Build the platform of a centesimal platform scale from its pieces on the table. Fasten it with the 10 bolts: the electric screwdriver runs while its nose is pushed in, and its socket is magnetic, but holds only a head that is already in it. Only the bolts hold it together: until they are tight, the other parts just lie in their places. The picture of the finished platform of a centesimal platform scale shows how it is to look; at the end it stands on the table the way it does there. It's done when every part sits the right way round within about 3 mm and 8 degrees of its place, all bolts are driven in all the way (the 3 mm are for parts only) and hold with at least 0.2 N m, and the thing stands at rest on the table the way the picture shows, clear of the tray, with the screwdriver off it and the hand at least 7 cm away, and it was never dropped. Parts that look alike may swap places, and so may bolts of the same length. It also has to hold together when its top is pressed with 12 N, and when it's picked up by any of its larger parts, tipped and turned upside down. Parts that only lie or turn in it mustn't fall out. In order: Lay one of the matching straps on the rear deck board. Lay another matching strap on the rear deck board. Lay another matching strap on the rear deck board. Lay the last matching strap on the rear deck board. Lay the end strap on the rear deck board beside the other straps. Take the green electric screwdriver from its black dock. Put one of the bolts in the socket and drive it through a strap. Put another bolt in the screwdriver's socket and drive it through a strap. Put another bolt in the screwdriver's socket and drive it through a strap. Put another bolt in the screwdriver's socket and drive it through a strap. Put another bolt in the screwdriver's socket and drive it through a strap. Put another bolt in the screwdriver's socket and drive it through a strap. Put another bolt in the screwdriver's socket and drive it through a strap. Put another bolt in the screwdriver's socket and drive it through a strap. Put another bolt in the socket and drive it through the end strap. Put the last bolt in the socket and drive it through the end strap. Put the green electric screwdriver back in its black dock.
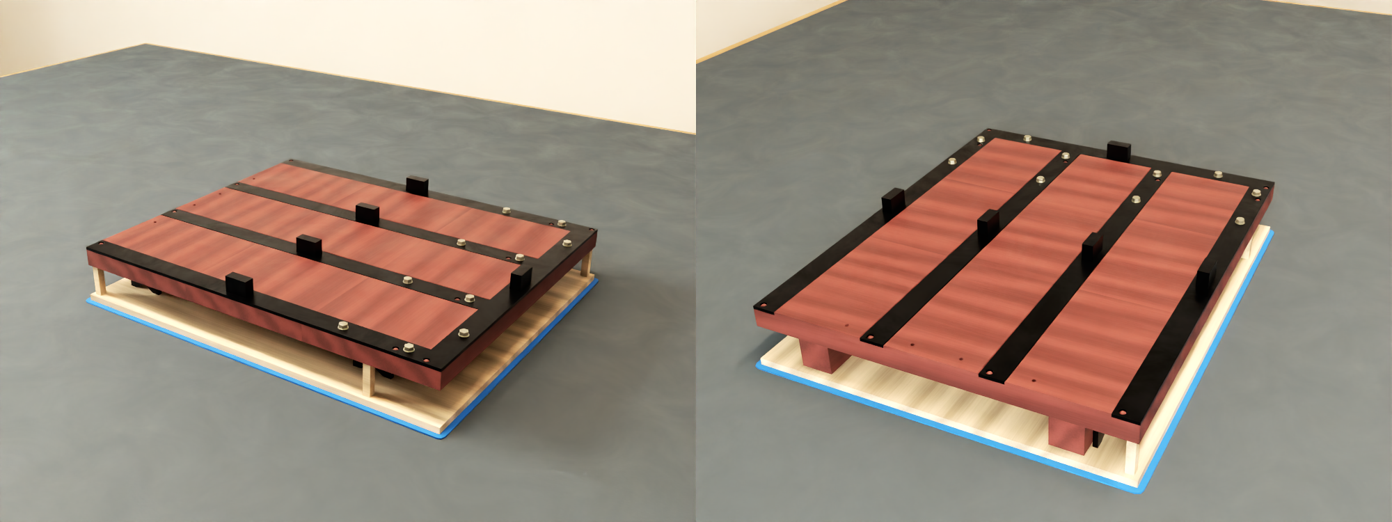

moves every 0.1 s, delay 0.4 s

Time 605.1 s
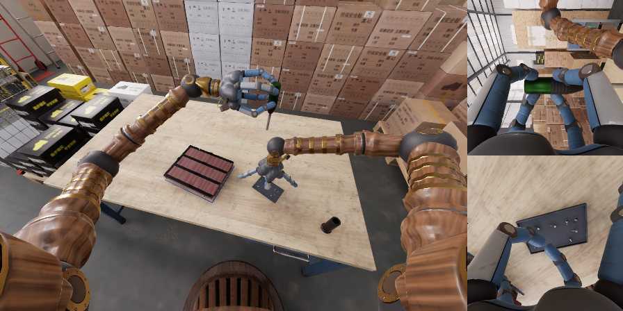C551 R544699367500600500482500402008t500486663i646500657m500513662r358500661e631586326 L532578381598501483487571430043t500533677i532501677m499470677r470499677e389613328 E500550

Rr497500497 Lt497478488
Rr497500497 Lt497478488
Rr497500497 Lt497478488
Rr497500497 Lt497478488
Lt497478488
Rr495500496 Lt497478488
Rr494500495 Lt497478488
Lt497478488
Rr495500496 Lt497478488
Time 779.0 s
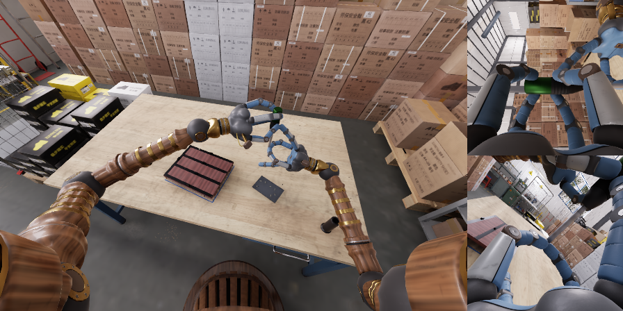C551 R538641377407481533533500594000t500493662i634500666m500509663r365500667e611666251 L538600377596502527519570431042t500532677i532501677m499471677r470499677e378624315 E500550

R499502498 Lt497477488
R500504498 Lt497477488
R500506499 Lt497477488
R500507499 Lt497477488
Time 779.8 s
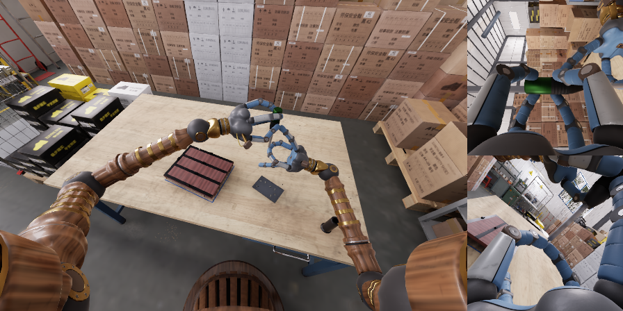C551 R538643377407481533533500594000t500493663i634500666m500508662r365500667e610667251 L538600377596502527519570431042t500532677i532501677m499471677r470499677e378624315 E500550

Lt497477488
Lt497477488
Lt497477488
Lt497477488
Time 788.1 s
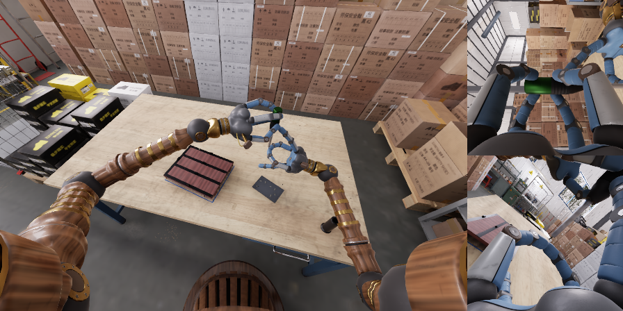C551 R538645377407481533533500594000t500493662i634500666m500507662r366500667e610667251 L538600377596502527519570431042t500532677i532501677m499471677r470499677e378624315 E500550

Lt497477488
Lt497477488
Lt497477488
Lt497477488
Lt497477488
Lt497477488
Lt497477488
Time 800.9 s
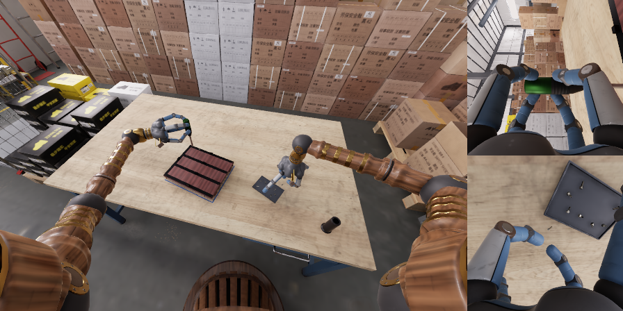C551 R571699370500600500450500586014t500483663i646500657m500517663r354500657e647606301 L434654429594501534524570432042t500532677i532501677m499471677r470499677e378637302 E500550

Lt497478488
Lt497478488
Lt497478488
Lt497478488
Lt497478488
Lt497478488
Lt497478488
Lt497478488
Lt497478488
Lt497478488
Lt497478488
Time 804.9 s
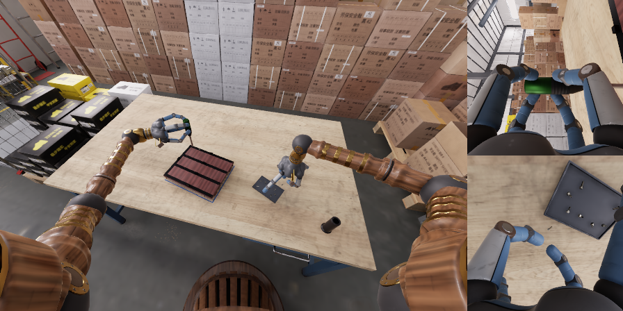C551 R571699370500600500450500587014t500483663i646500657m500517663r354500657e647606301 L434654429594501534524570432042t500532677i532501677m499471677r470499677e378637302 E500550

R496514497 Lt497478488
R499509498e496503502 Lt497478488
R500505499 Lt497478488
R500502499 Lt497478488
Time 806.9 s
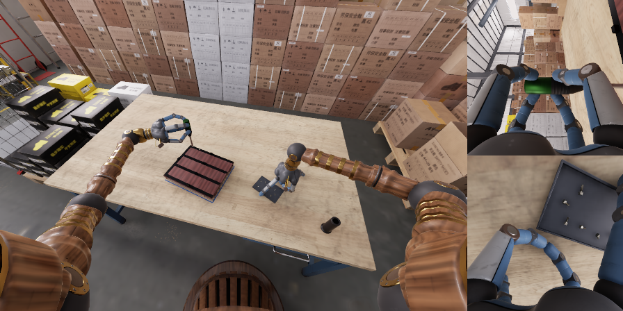C551 R568710368500600500456500590000t500490662i641500662m500509663r362500664e643613301 L434655429594501534524570432042t500532677i532501677m499471677r470499677e378637302 E500550

R501498500i496500503 Lt497478488
R501495500 Lt497478488
R501493500i495501504r502500501 Lt497478488
R501491499 Lt497478488
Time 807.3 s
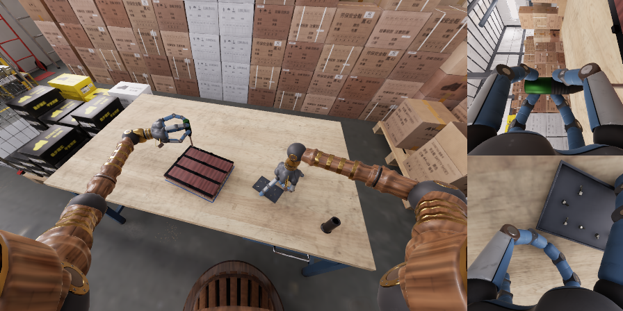C551 R568710368500600500456500590000t500491663i639500663m500510663r363500665e643613301 L434655429594501534524570432042t500532677i532501677m499471677r470499677e378637302 E500550

R500491499 Lt497478488
R500491499i499500501 Lt497478488
R500494499 Lt497478488
Lt497478488
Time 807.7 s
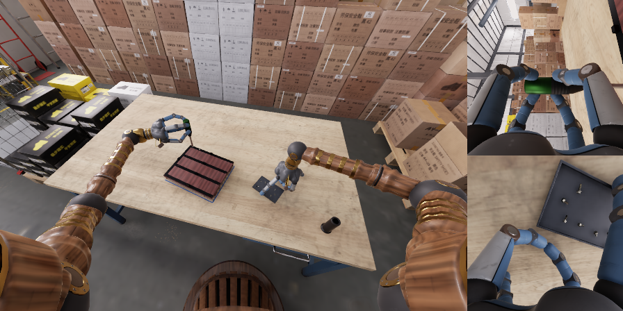C551 R568707369500600500456500590000t500491663i635500666m500510663r366500667e644612301 L434655429594501534524570432042t500532677i532501677m499471677r470499677e378637302 E500550

Lt497478488
Lt497478488
Lt497478488
Lt497478488
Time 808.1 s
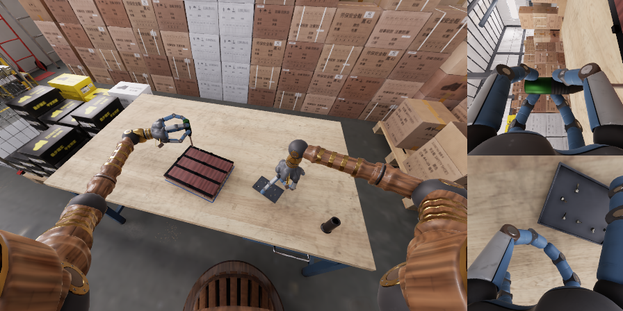C551 R568705369500600500456500590000t500491663i634500667m500510663r366500667e644611301 L434655429594501534524570432042t500532677i532501677m499471677r470499677e378637302 E500550

Rm499497498 Lt497478488
R500498499t500501500 Lt497478488
R499491499 Lt497478488
R496484498m500498498 Lt497478488
R486484494t500501499e497494509 Lt497478488
R474488491 Lt497478488
R467492489 Lt497478488
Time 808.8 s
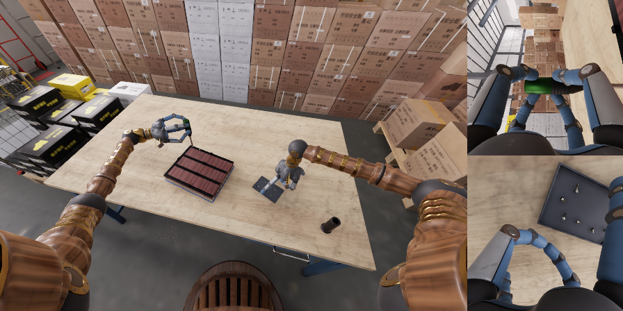C551 R568705369500600500456500590000t500491663i634500667m500510663r366500667e644611301 L434655429594501534524570432042t500532677i532501677m499471677r470499677e378637302 E500550

R465495489 Lt497478488
R468501490 Lt497478488
R476507492e485507513 Lt497478488
R487510495 Lt497478488
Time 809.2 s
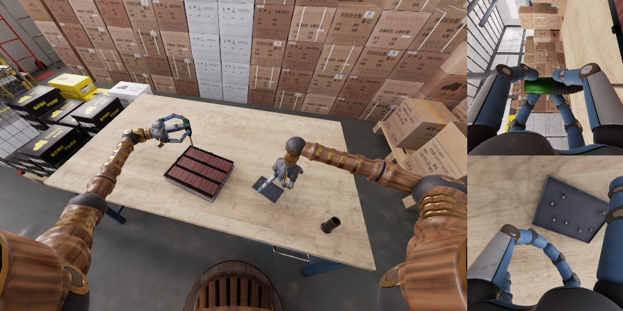C551 R561698367500600500456500590000t500491663i634500667m499510662r366500667e643609304 L434654429594501534524570432042t500532677i532501677m499471677r470499677e378637302 E500550

R496510498 Lt497478488
R500506498 Lt497478488
Lt497478488
Rm501498499 Lt497478488
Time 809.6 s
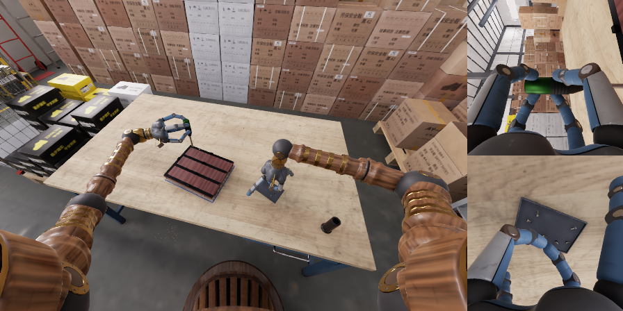C551 R548699362500600500456500590000t500491663i634500667m499510662r366500667e637612310 L434654429594501534524570432042t500532677i532501677m499471677r470499677e378637302 E500550

Lt497478488
Lt497478488
Lt497478488
Lt497478488
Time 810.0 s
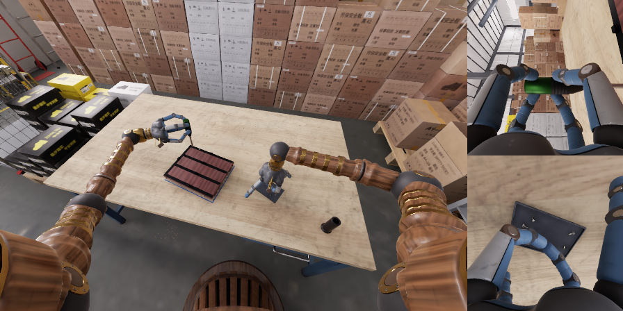C551 R547702362500600500456500590000t500491663i634500667m499510662r366500667e635614310 L434654429594501534524570432042t500532677i532501677m499471677r470499677e378637302 E500550

Lt497478488
Lt497478488
Lt497478488
Lt497478488
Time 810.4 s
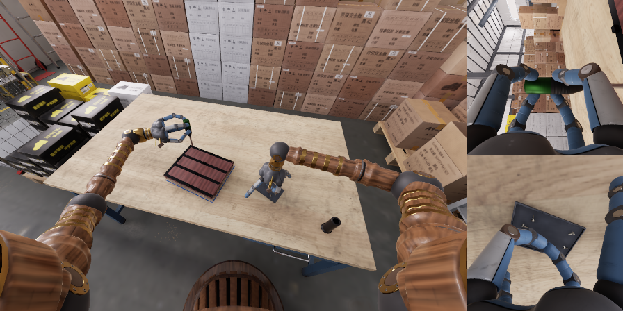C551 R547702362500600500456500590000t500491663i634500667m500510663r366500667e636614310 L434654429594501534524570432042t500532677i532501677m499471677r470499677e378637302 E500550

Lt497478488
Lt497478488
Lt497478488
Lt497478488
Lt497478488
Lt497478488
Lt497478488
Lt497478488
Lt497478488
Lt497478488
Lt497478488
Lt497478488
Lt497478488
Lt497478488
Lt497478488
Lt497478488
Lt497478488
Lt497478488
R500501499500502500500 Lt497478488
R498504497500509500500 Lt497478488
R496508495501514500500 Lt497478488
R496510494501516500500 Lt497478488
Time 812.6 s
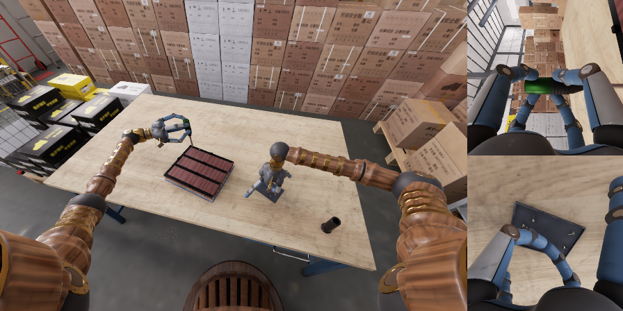C551 R547702362500600500456500590000t500491663i634500667m500510663r366500667e636614310 L434654429594501534524570432042t500532677i532501677m499471677r470499677e378637302 E500550

R497510494500514500500 Lt497478488
R498509496500508500500 Lt497478488
R499507498 Lt497478488
Lt497478488
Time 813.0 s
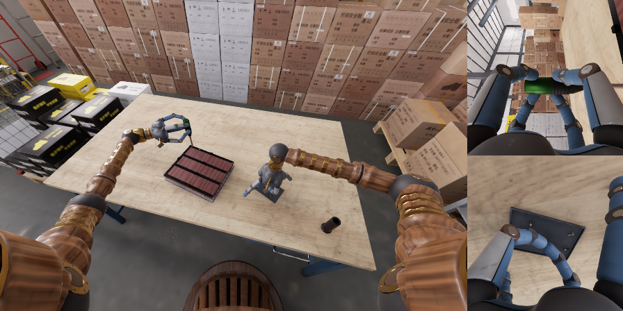C551 R546704361500600500467500595000t500491663i634500667m500510663r366500667e635617308 L434654429594501534524570432042t500532677i532501677m499471677r470499677e378637302 E500550

Lt497478488
Rt500501500m500499500 Lt497478488
Rt500499500m500501500 Lt497478488
Rt500498500m500502500 Lt497478488
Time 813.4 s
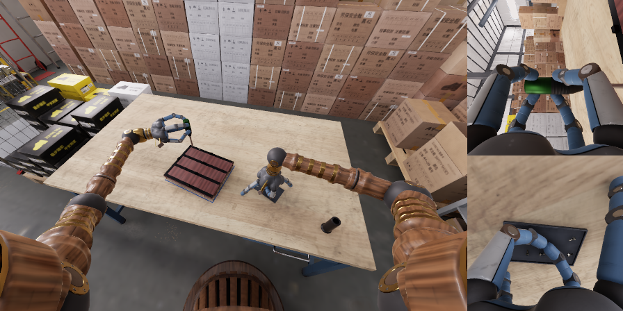C551 R545708360500600500481500598000t500491663i634500667m500510663r366500667e633622306 L434654429594501534524570432042t500532677i532501677m499471677r470499677e378637302 E500550

Rt500497500m500503500 Lt497478488
Rt500495500i504500497m500504500r496500497 Lt497478488
Ri507500494r492500494 Lt497478488
Ri509500493r491500493 Lt497478488
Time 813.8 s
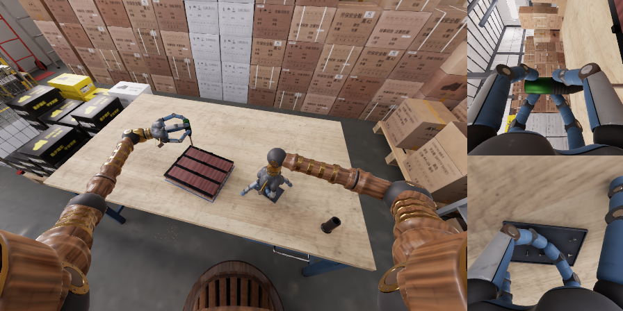C551 R545708360500600500480500598000t500491663i634500667m500510663r366500667e633622306 L434654429594501534524570432042t500532677i532501677m499471677r470499677e378637302 E500550

Ri507500494r493500494 Lt497478488
Ri505500496m500501500r495500496 Lt497478488
R500498499 Lt497478488
R500493499500499500500i502500498 Lt497478488
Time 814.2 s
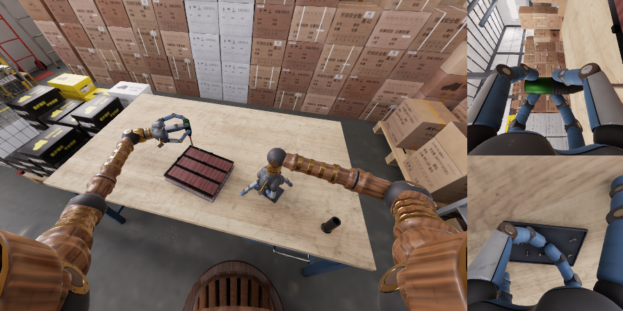C551 R545708360500600500480500598009t500486663i639500664m500514663r361500663e633622306 L434654429594501534524570432042t500532677i532501677m499471677r470499677e378637302 E500550

R500490499500494500500e501490507 Lt497478488
R500492499500486500500 Lt497478488
R499494499500479500500 Lt497478488
R499495499500473500500 Lt497478488
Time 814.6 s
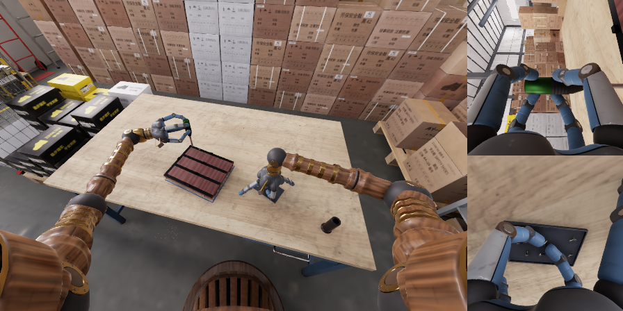C551 R545708360500600500480500598010t500485663i645500658m500515663r354500658e633622306 L434654429594501534524570432042t500532677i532501677m499471677r470499677e378637302 E500550

R499495499500469500500e501480513 Lt497478488
R500496499500468500500 Lt497478488
R500497498500469500500 Lt497478488
R499497498500469501500e499482512 Lt497478488
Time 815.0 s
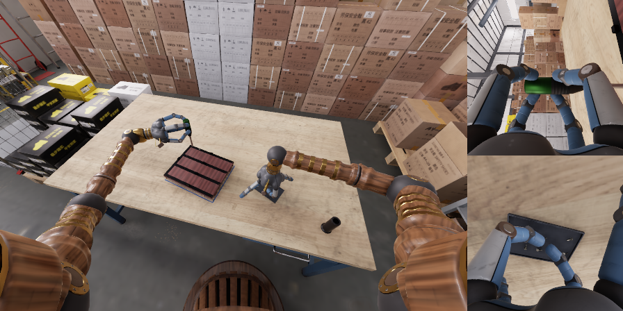C551 R544705360500600500461500592010t500485663i646500658m500515663r354500658e634617309 L434654429594501534524570432042t500532677i532501677m499471677r470499677e378637302 E500550

R499497499500468500500 Lt497478488
R499497499500468500500 Lt497478488
R499497499500469500500 Lt497478488
R499497498499469500500 Lt497478488
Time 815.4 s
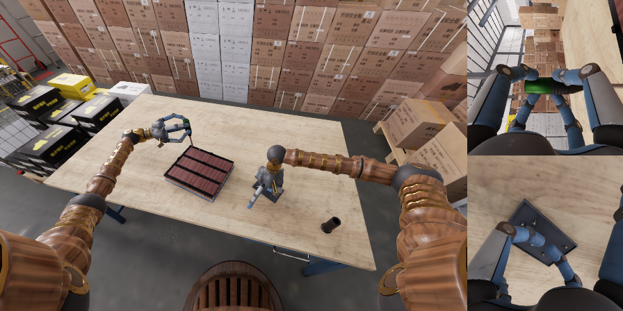C551 R544703360500600500423500563010t500485663i646500657m500515663r354500658e635608314 L434654429594501534524570432042t500532677i532501677m499471677r470499677e378637302 E500550

R499497498500469500500e495482511 Lt497478488
R499497499500469501500 Lt497478488
R499497499500469500500 Lt497478488
R498497498500469500500 Lt497478488
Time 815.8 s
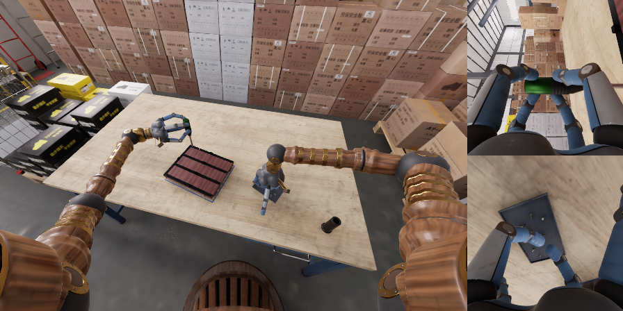C551 R543702360500600500402500519010t500485663i646500657m500515663r354500658e634600319 L434654429594501534524570432042t500532677i532501677m499471677r470499677e378637301 E500550

R499497498500468500500 Lt497478488
R499498499500468500500e494484510 Lt497478488
R499497499500469500500 Lt497478488
R499497499500469500500 Lt497478488
